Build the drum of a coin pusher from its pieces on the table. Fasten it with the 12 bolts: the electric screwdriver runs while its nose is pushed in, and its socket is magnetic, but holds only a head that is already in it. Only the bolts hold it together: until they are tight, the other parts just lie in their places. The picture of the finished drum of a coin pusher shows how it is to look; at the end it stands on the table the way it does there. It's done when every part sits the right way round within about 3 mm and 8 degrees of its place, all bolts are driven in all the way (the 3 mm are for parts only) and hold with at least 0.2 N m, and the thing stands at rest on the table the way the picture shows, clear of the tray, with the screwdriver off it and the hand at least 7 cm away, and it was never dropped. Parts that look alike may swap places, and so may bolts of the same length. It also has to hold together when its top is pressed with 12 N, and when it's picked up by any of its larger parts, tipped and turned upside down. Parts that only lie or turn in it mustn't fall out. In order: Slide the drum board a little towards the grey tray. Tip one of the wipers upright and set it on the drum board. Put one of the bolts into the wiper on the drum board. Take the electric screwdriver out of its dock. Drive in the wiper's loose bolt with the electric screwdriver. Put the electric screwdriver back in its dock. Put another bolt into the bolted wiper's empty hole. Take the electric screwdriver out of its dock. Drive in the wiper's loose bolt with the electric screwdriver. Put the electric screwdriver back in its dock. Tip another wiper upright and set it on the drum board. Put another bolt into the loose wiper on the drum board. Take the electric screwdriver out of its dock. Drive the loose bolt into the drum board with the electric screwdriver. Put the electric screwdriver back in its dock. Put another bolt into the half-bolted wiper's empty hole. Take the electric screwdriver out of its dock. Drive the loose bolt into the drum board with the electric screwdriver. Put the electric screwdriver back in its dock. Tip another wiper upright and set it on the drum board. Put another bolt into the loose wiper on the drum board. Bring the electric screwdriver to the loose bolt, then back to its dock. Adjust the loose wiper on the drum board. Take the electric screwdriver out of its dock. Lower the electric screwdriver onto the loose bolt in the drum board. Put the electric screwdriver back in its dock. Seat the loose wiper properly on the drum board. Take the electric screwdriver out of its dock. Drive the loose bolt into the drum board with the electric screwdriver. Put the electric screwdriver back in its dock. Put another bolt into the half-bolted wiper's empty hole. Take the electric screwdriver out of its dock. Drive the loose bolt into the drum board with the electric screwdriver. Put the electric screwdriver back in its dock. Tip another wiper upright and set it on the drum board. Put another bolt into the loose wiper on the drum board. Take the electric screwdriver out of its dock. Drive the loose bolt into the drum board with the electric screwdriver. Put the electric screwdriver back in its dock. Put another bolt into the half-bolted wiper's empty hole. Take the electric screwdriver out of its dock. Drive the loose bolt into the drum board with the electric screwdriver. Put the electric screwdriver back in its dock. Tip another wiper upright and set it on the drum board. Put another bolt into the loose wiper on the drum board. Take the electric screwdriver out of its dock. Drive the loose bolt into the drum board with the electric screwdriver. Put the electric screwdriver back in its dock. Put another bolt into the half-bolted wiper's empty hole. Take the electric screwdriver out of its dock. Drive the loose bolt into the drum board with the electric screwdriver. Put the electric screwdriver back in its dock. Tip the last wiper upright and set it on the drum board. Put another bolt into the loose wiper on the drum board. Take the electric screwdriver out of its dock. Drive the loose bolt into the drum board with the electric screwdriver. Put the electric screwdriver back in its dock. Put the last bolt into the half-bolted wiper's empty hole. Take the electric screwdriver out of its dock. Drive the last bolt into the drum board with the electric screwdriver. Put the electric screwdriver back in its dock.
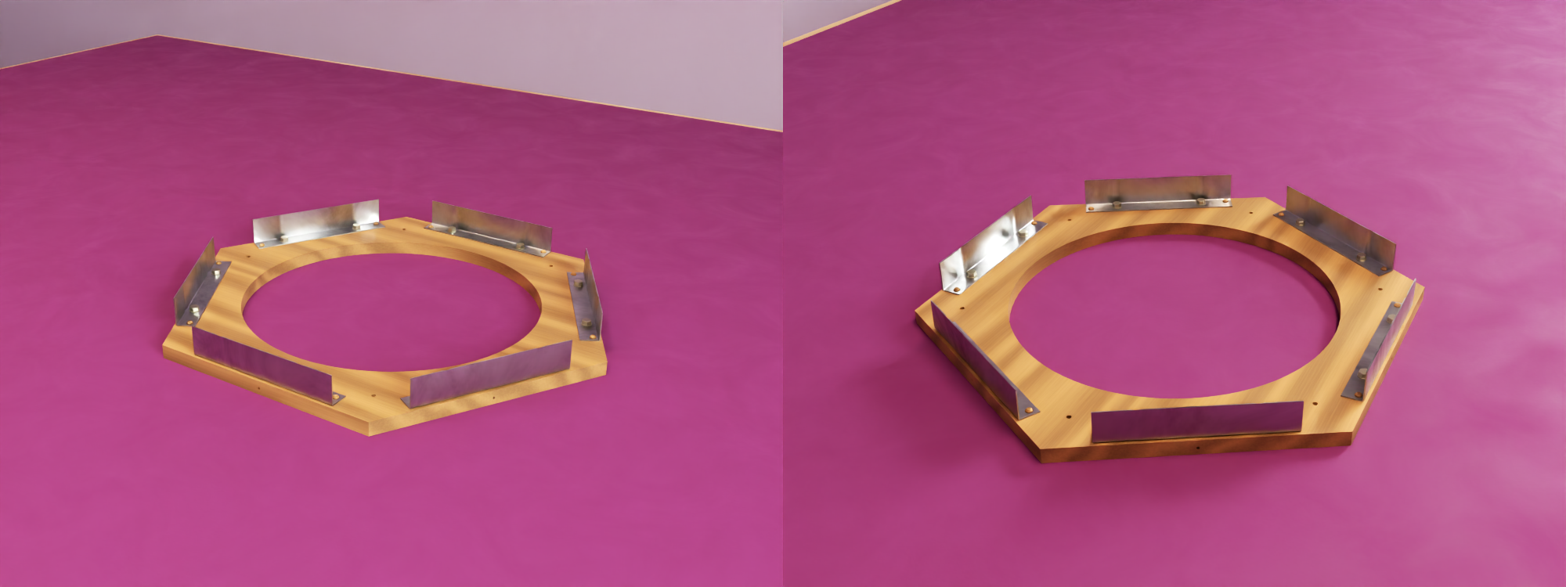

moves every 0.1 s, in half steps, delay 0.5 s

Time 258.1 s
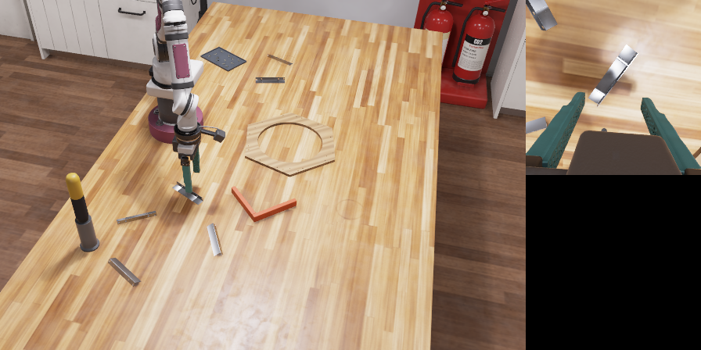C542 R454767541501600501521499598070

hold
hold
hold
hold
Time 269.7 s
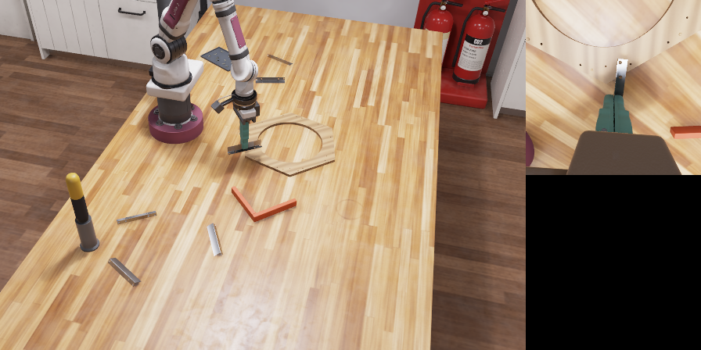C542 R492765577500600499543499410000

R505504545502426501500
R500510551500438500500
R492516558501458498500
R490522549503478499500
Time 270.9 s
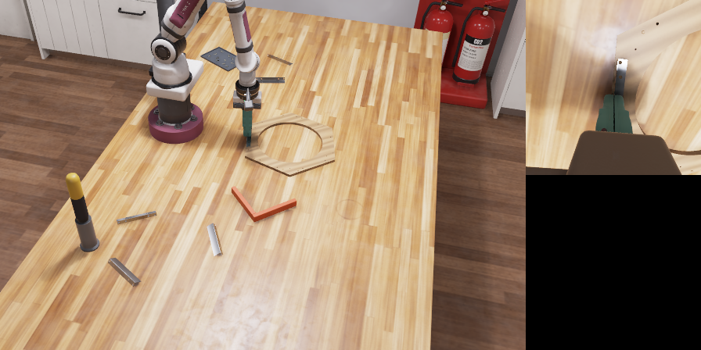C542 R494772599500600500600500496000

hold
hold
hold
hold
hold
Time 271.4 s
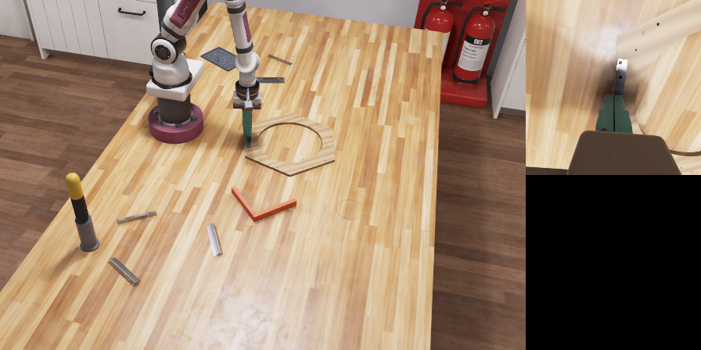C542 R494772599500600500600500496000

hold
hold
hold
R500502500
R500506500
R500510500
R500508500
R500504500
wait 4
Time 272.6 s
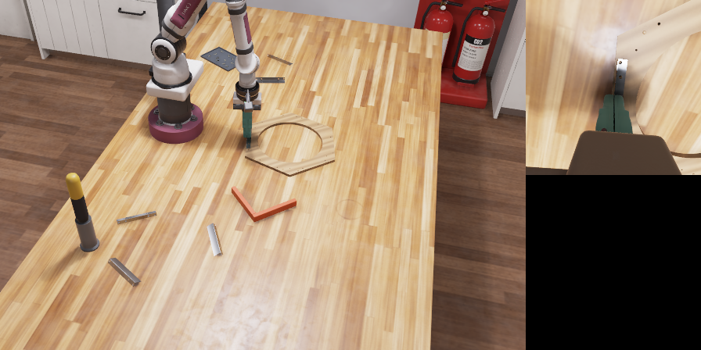C542 R494773599500600500600500496000

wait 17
R500502500
R500506500
R500510500
hold
hold
hold
hold
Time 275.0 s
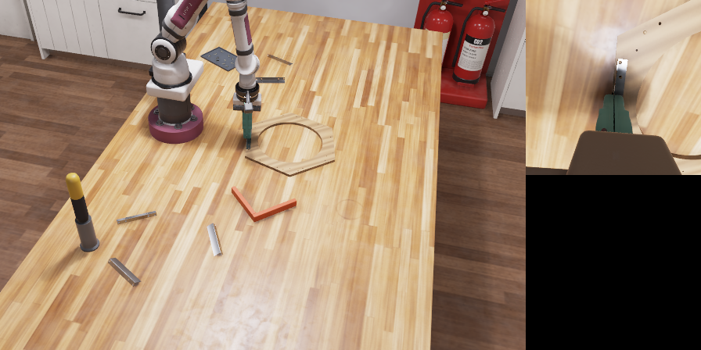C542 R494774599500600500600500496000

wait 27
R500502500500500500514
R500502500500500500512
hold
hold
R500494500
R500482500
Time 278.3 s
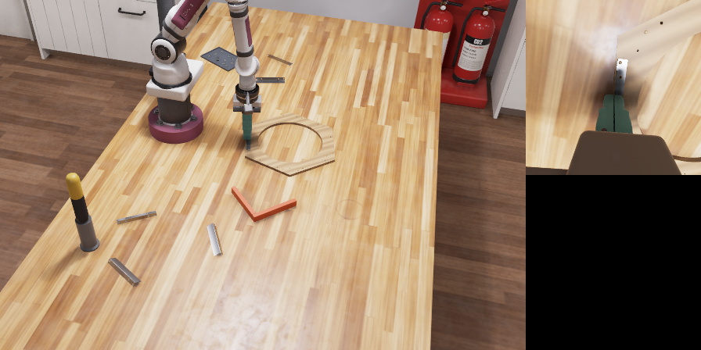C542 R494775599500600500600500496000

R500474500
R500472500
R500478500
hold
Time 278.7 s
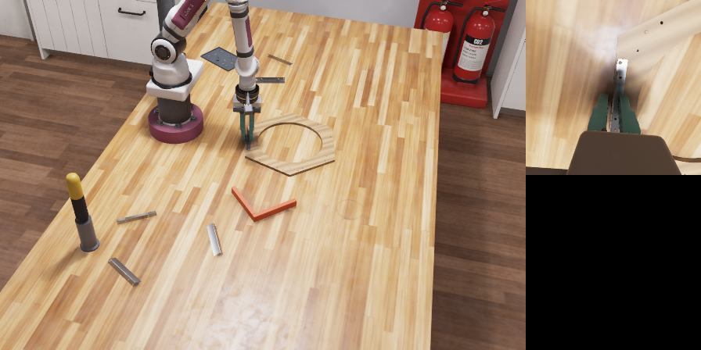C542 R494775599500600500600500496012

hold
hold
hold
hold
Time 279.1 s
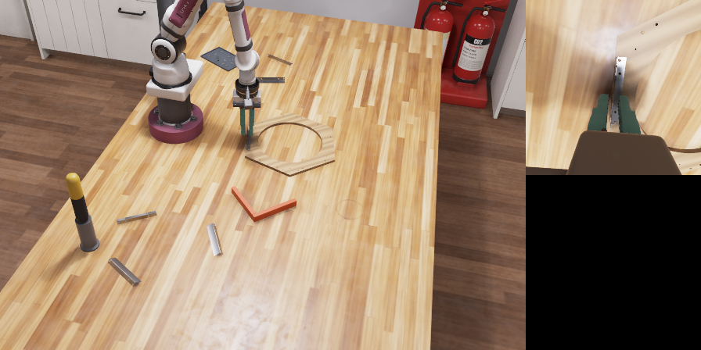C542 R494769599500600499600499496012

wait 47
R501498503
R508494517
R513488537
R518484566500504500500
R515482589502510501503
R509482606503514499500
R502484612504518500500
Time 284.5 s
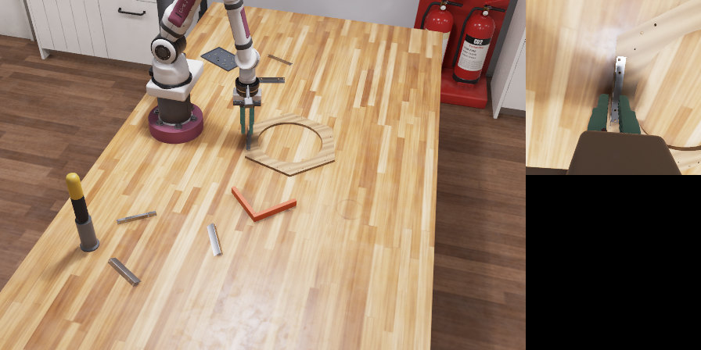C542 R494769600500600499600500496012

R500486613506518501500
R499486615506520501495
R494484615505520503500
R492482616505520503500
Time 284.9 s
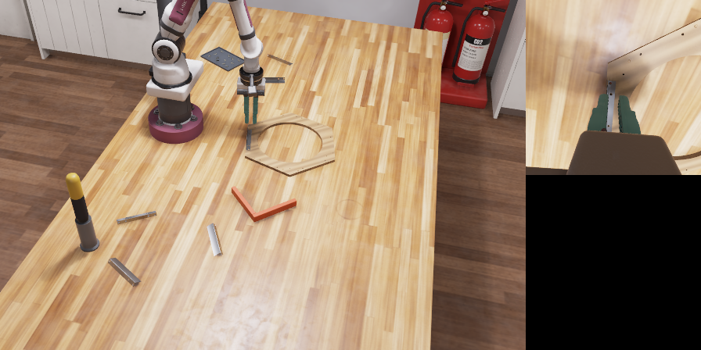C542 R497766614500600498600500491012

R487484616507520503500
R485486617507522503500
R483486616507522503500
R481486615506520505500
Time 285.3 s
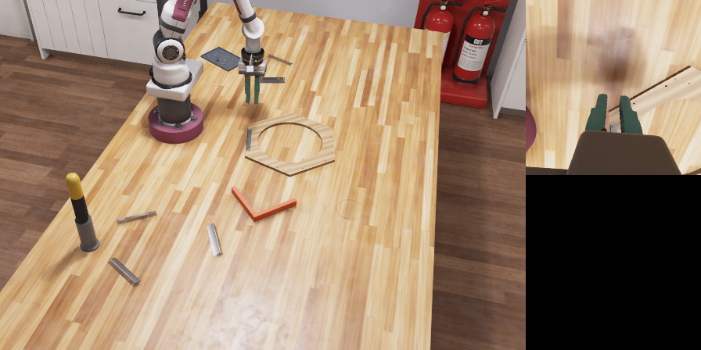C542 R497762637500600499598499478010

R479486614506520507500
R479486614506522507500
R477486613506522507500
R476486612506520507500
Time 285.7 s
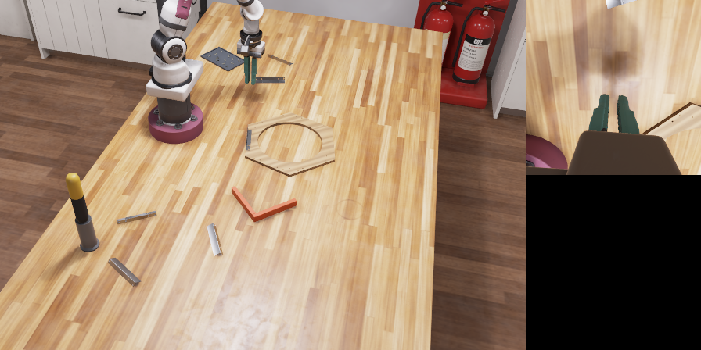C542 R495760657499600500594501466010

R472488611505520509500
R468490611503520508500
R463490611502520510500
R460490607500518509500
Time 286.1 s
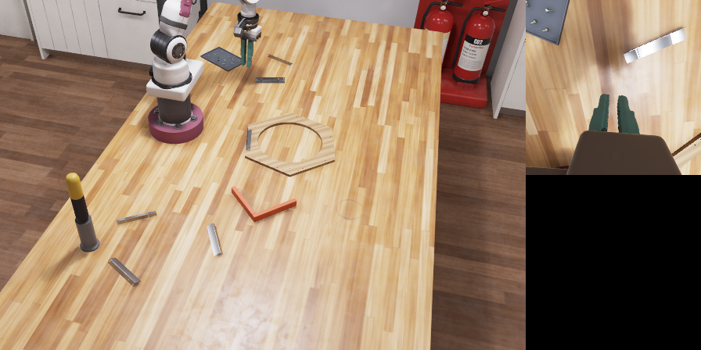C542 R491757680497600502588504453010

R460494594501514507500
R460498576502510505500
R465502550503506504500
R472504527
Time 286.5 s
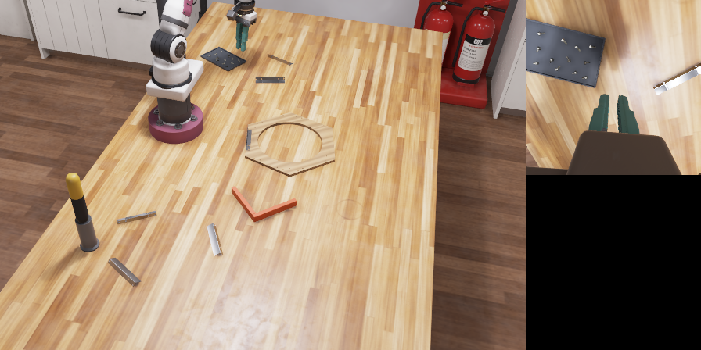C542 R485754705492600503579508439010

R486502511
hold
R499500502
hold
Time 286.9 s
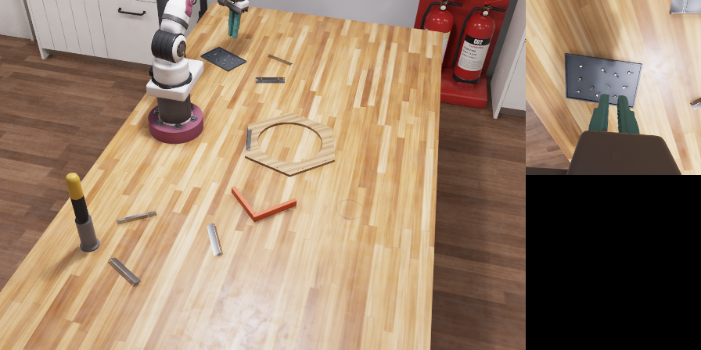C542 R478753721488599503573510433010

hold
hold
hold
hold
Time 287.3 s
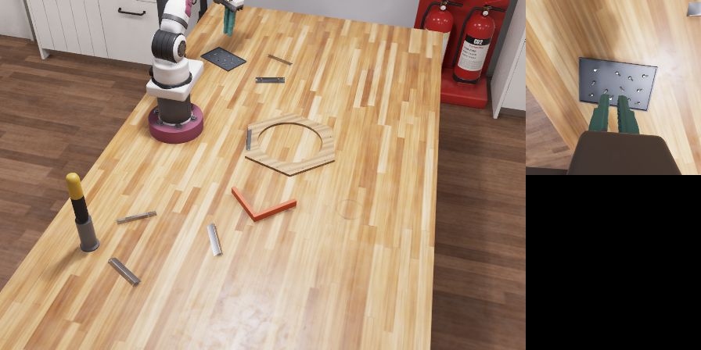C542 R474753724488599504572512432010

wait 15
R499500497501494498500
R498502495499486497500
R496514494499470493500
R494528493498454490500
R492540489499440488500
R493548488499434488500
R494548488499438488500
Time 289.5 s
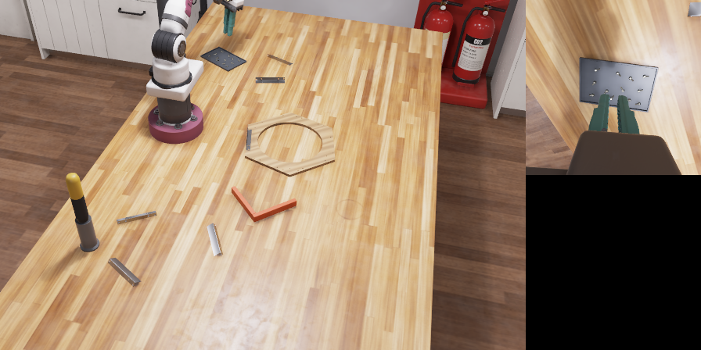C542 R474754724488599504574511434010

R494546488498446490500
R497538492498462495500
R496532494499478497500
R497520496
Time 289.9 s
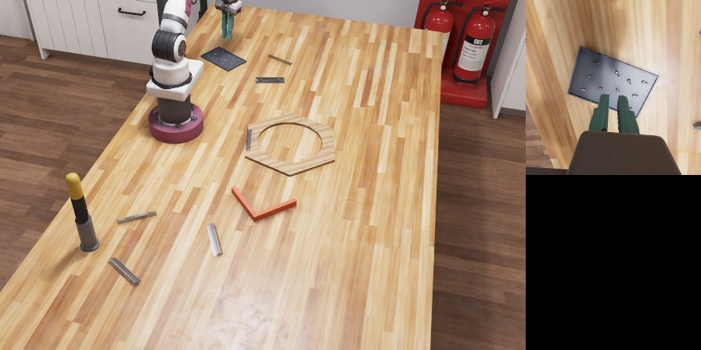C542 R473760723494600500593505463010

hold
hold
hold
hold
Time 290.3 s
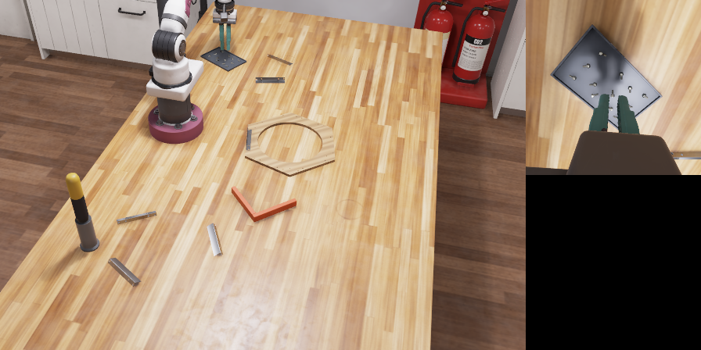C542 R472768721500600497600500495010

hold
hold
hold
hold
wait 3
